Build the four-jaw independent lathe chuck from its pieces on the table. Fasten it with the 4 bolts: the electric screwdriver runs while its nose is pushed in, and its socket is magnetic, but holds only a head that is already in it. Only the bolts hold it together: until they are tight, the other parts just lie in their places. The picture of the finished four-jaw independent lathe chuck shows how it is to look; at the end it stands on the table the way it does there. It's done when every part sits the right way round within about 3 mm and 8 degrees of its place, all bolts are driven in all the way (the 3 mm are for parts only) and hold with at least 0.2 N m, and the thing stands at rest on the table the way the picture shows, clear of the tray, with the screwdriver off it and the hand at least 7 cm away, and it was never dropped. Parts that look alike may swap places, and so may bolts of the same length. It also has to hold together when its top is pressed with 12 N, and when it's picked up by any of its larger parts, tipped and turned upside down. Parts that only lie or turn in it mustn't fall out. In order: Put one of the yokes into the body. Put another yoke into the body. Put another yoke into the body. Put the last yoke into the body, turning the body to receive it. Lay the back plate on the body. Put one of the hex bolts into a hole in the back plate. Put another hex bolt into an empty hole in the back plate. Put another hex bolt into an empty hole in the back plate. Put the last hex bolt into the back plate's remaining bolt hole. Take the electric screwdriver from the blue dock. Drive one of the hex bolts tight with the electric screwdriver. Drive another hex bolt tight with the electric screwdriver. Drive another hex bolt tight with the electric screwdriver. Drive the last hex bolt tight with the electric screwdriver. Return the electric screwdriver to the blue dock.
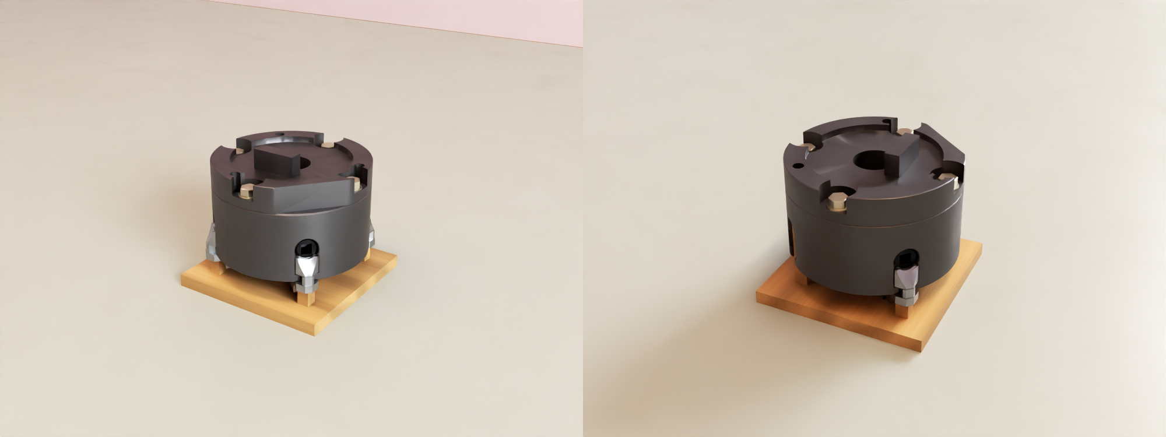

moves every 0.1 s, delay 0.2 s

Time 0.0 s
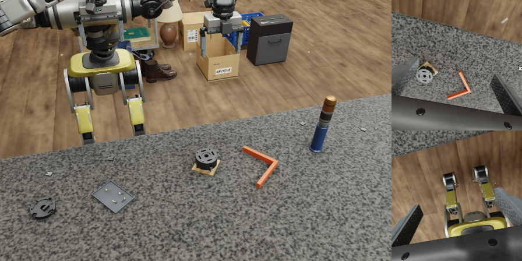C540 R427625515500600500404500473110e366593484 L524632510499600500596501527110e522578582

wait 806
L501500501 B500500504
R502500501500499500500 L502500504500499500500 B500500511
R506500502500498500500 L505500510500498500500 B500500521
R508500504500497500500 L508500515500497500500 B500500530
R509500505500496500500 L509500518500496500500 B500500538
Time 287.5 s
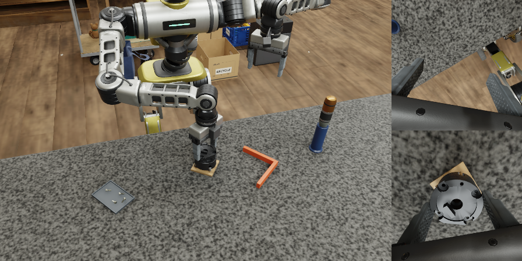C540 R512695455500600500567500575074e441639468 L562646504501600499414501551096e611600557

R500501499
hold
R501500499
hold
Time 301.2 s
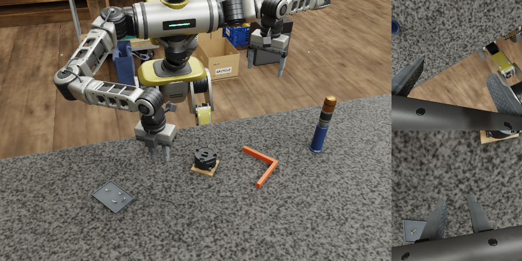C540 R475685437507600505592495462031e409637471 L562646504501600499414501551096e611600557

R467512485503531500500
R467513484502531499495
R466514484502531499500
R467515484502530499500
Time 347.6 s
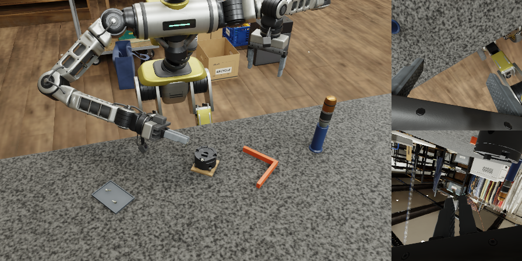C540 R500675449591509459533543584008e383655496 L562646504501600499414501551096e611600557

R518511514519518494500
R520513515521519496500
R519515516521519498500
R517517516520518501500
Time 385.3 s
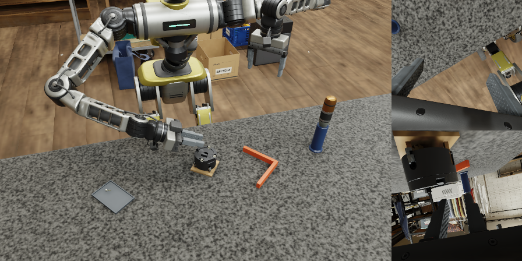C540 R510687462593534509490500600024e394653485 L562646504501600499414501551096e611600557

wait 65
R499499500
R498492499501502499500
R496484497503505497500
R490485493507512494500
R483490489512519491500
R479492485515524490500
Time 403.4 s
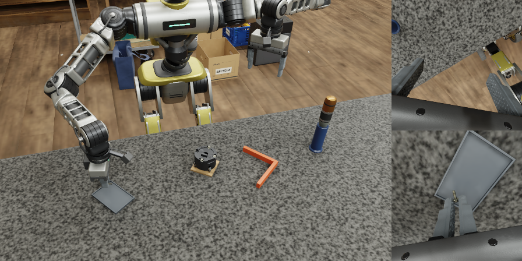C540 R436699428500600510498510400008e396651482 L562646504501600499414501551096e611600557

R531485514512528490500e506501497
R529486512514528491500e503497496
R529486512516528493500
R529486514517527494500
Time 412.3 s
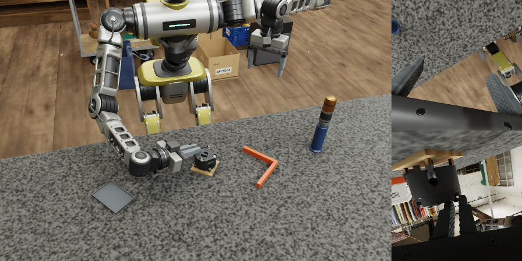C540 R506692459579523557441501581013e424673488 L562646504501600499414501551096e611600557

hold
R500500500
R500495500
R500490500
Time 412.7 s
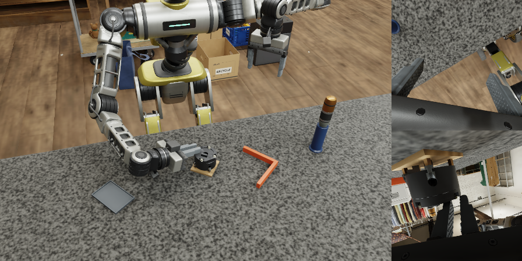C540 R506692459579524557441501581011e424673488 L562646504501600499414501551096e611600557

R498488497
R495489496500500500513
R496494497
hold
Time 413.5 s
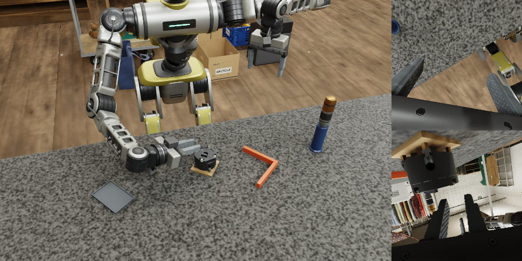C540 R504687458579524557441500581024e423672487 L562646504501600499414501551096e611600557

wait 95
R498495500499499501500 L504499497500502500496
R496485501498499501500 L512497493500506500500
R488476504492496504500 L522495487500510500492
R476472510484492509500 L531495483500513500500
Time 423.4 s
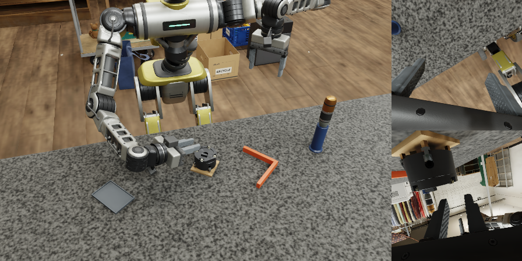C540 R504685458578525557440501580024e421671487 L564645503501600499416501554092e611601557

R465470513479489512500 L538495480500516500490
R459469514477487514500 L543495478500519500500e500501501
R457468513476486515500e469468488 L547496477500520499496
R457468513475486515500e466457487 L548497478500520499500
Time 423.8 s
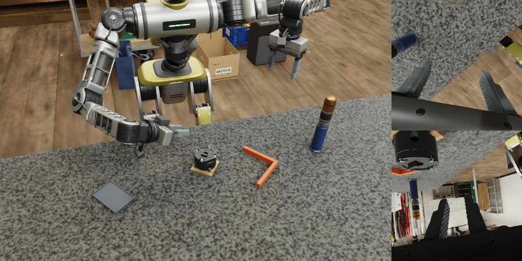C540 R492674462566549557431510571024e413666485 L577643496500600500428500569074e611602558

R455470512475486515500e462448490 L547500478500520499500
R450472511476486516500e461444495 L546503478499521499500
R448472509476486516500e464444502 L542505479499520499500
R449472509476486516500e468447507 L536507481500518500500
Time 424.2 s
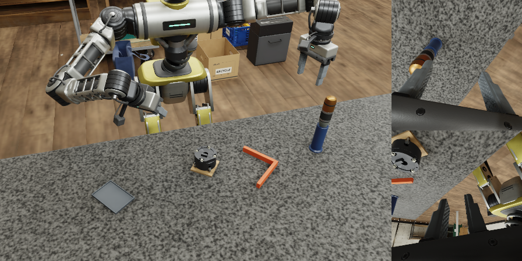C540 R473661468541581543415516551024e398649480 L597642486500600500451500587070e611602556

R451475509477487516500e470451513 L528507484500514500500
R452481509479488516500e472459519 L520506488499510499500
R459485508482490513500e476468520 L512502492499507499500e499500494
R470490506487492510500 L505501496
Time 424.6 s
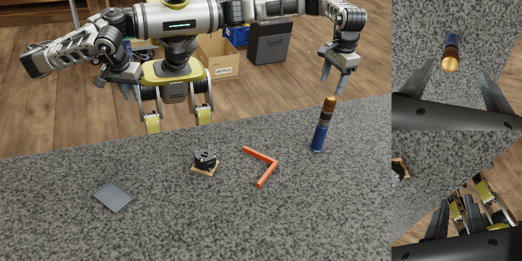C540 R449649472510599513404506527024e381622485 L612645479499600500475500597070e610602549

R482494503493495506500
R493496500
R498499500
hold
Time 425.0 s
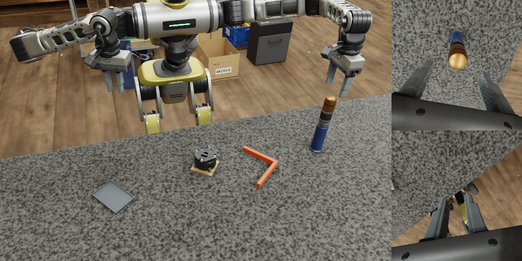C540 R441646474500600500402500518024e376618490 L614646478500600500478500598070e610602548

hold
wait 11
L500501500500500500493
L499507500
L499516501500500500493
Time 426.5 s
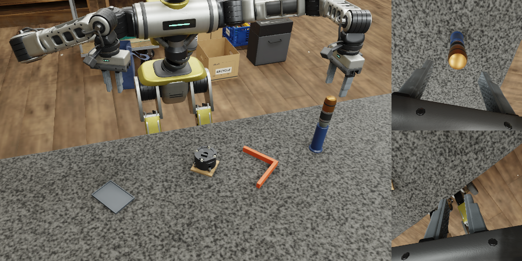C540 R441646474500600500402500518024e376618490 L614646478500600500478500597070e610602548

L501528501
L501538500500500500497
L500542499
L499540500
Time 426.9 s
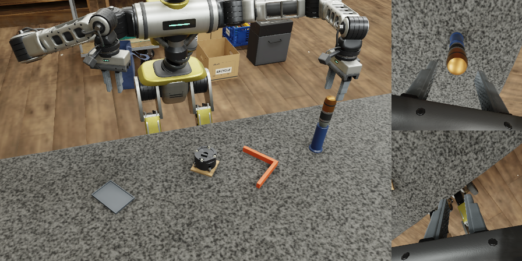C540 R441646474500600500402500518024e376618490 L614652478500600500478500597058e610605549

L498531501
L498521501
L499511500
L500504500500500500503
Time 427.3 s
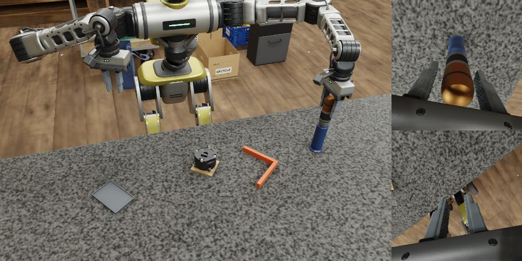C540 R441646474500600500402500518024e376618490 L613669478500600500478500597055e611610549

hold
L500500500500500500460
L500500500500500500460
L500500500500500500460
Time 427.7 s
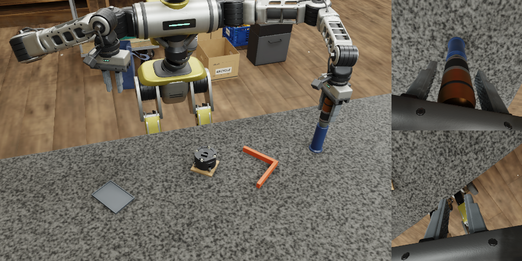C540 R441646474500600500402500518024e376618490 L613672478500600500478500597057e611611549

L500500501500500500490
L500500501500500500490
L500500500500500500490
hold
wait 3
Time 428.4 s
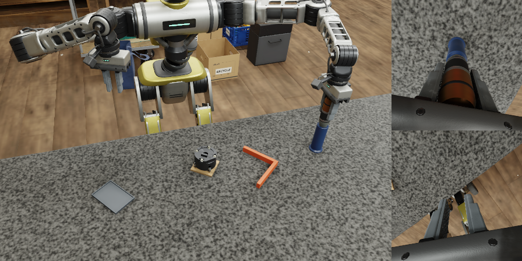C540 R441646474500600500402500518024e376618490 L613672478500600499478500597038e611611550

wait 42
L500499501
L500491501
L499480501
L498463499e498486499
L497451499
L497446499
L497448499
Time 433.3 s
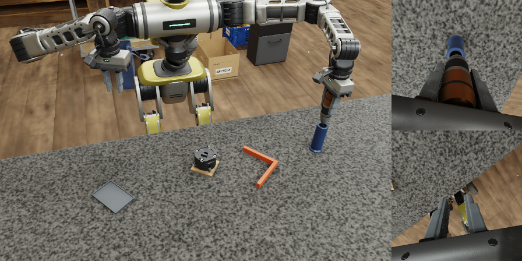C540 R441646474500600500402500518024e376618490 L613664478500600500478500597038e611608550

L487459496
L473472492
L460488488
L452498485e492491483
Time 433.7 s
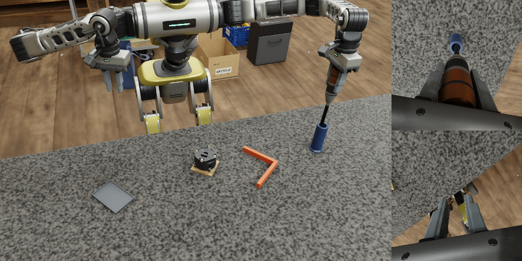C540 R441646474500600500402500518024e376618490 L610643477500600499478500597038e610602548

L448504484
L448505485
L449505485
L450503485e484491475
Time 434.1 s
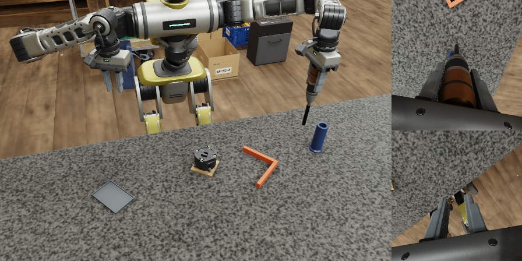C540 R441646474500600500402500518024e376618490 L588641471500600500478500597038e605598538

Re500497501 L450501485
L451500485
L450501485
L449502485
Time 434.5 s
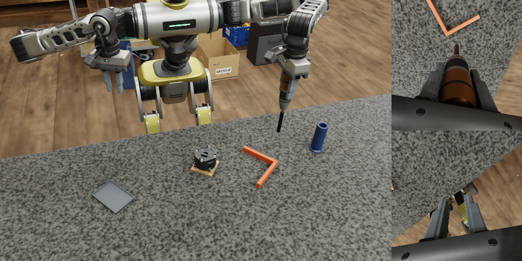C540 R441646473500600500402500519024e376617490 L567643464500600500478500597038e597594527

L449502486
L449503487
L449504487e467496474
L449504488
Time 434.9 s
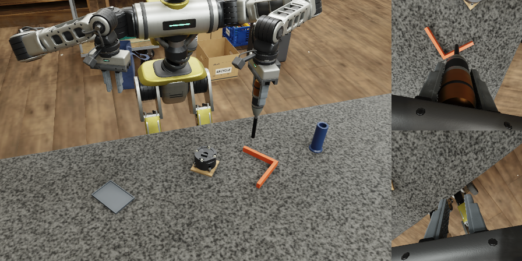C540 R441646473500600500402500519024e376617490 L545644458500600500478501597038e586593514

L453506488
L460510490
L476514493
L491516498
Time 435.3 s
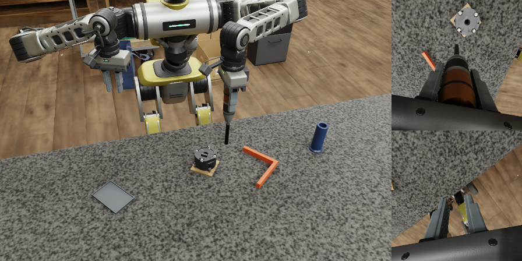C540 R440646474500600500402500518024e376617490 L526647453501600500478500597038e574592506

L499510500
hold
hold
hold
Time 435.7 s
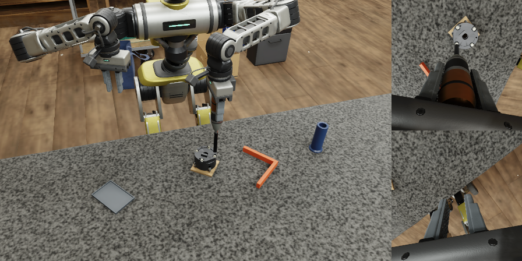C540 R441646473500600500402500518024e376617490 L519653452500600499478501597038e570595503

hold
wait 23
L500502501
L500507501
L500509501
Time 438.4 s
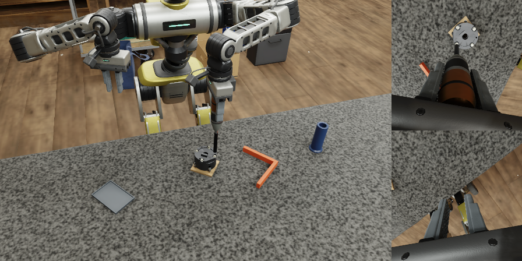C540 R441646474500600500402500518024e376617490 L519653452500600499478501597038e570595503

L499508500
L498506500
L498505500
L499503500
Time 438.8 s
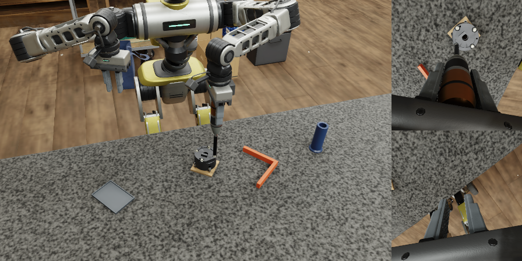C540 R441646474500600500402500518024e376617490 L519657452500600499478501597038e570597503

L499504500
L500505500
L500505500
L500506500
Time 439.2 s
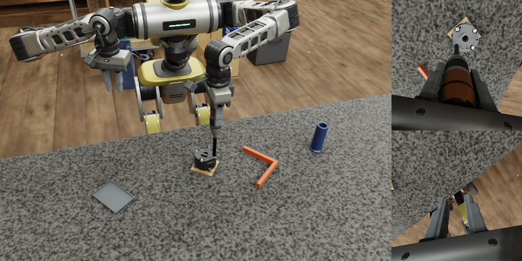C540 R441646474500600500402500518024e376617490 L519658452501600499478501597038e570597502

L500506500
L500506499
hold
L500504500
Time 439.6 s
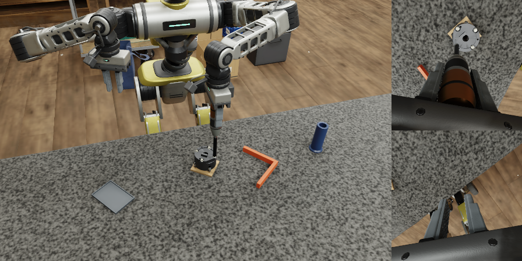C540 R441646474500600500402500518024e376617490 L519658452501600499478502597038e570598502

hold
L500504500
L500505500
L500505500
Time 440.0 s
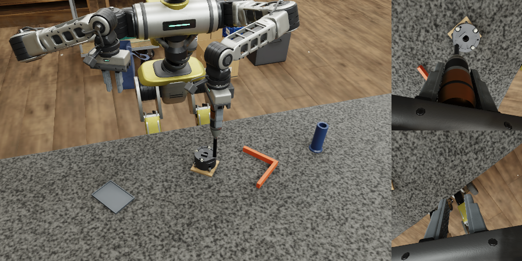C540 R441646474500600500402500519024e376617490 L519659452501600499478501597038e570598502

L500505500
L500506501
L500506501
hold
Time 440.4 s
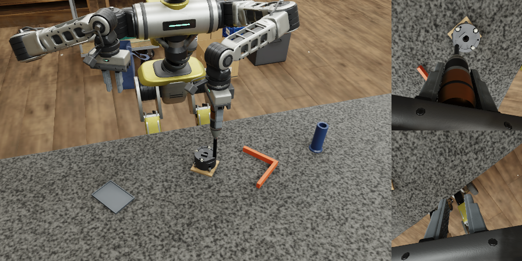C540 R441646474500600500402500518024e376617490 L519659452501600499478501597038e570598502

L500506500
hold
hold
hold
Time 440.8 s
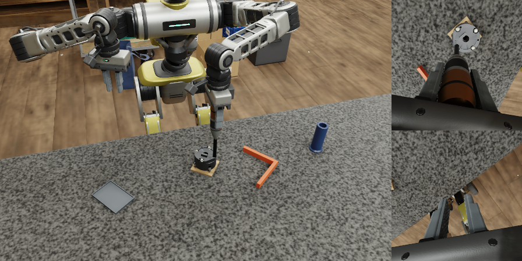C540 R441646474500600500402500518024e376617490 L519660452501600499478501597038e570598502

L500505500
hold
hold
hold
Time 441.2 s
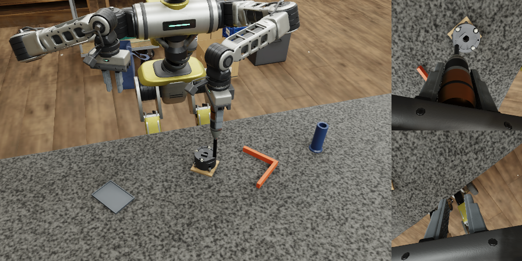C540 R441646474500600500402500518024e376617490 L519660452500600499478501597038e570599502

hold
hold
hold
hold
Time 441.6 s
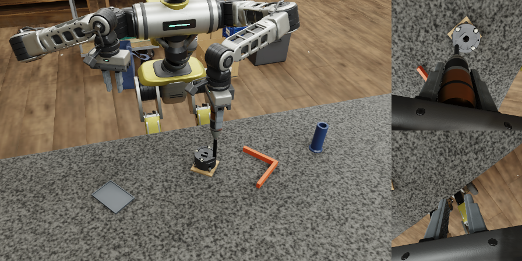C540 R441646474500600500402500518024e376617490 L519660452500600499478501597038e570599502

hold
L500504500
hold
hold
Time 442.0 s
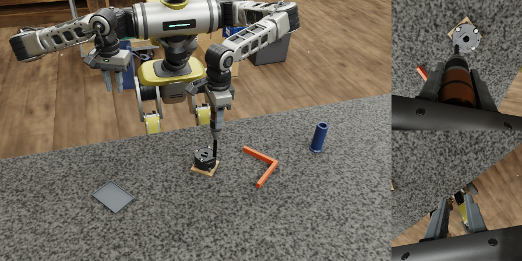C540 R441646474500600500402500518024e376617490 L519660452500600499477501597038e570599502

hold
hold
hold
hold
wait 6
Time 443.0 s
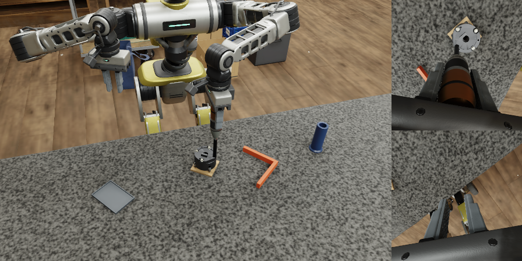C540 R441646474500600500402500518024e376617490 L519660452500600499478501597038e570599502

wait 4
L500500500
L500494501
L497488503
L492482505
L480482509e489487499
L470493513
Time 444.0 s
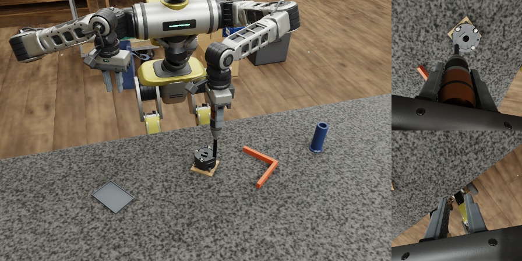C540 R441646473500600500402500518024e376617490 L518657452500600499478501597038e570597502

L469500513
L476503510
L486502506
hold
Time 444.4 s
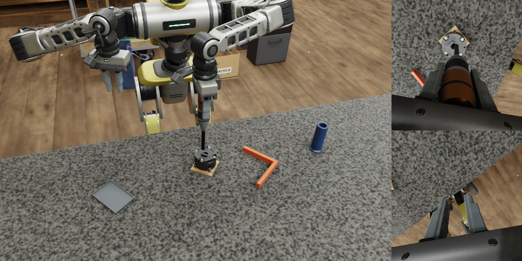C540 R440646474500600500402500518024e376617490 L507655457500600499478501597038e563594501

hold
hold
L500499500
hold
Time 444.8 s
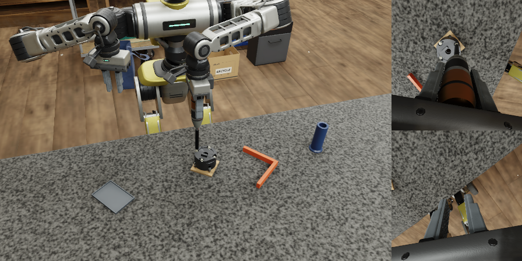C540 R441646474500600500402500518024e376617490 L505655458500600499478501597038e563594500

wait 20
L500503500
L499506500
L499506500
L499503500
L500503500
L500505499
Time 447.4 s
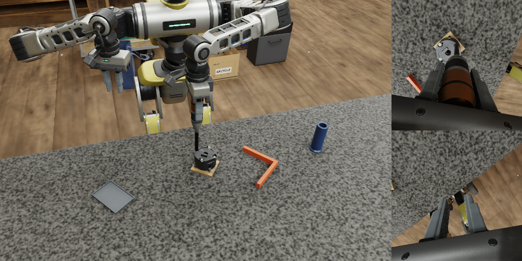C540 R441646474500600500402500518024e376617490 L504657458500600499478501597038e563595500

L500505499
L500505500
L500506500
hold
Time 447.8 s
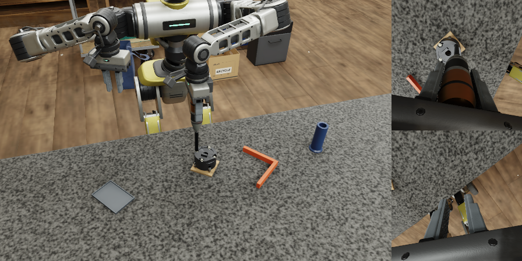C540 R441646474500600500402500518024e376617490 L504658458500600499478501597038e562596500

L500505499
hold
L500505500
L500506500
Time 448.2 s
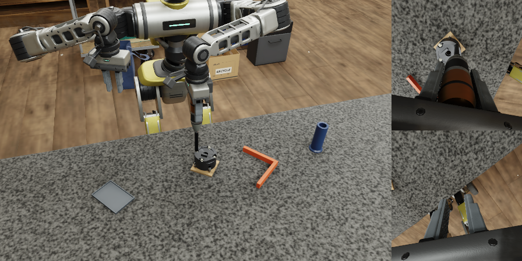C540 R441646474500600500402500518024e376617490 L504658458501600499478501597038e562596500

hold
L500506500
L499507500
hold
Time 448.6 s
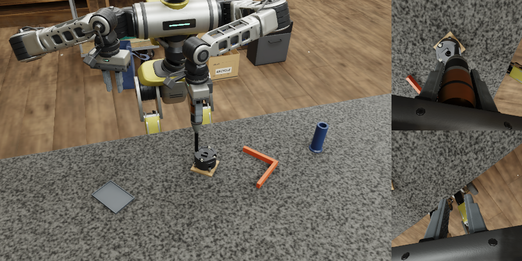C540 R441646474500600500402500518024e376617490 L504659458501600499478501597038e562596499

hold
L500507500
hold
L499507500
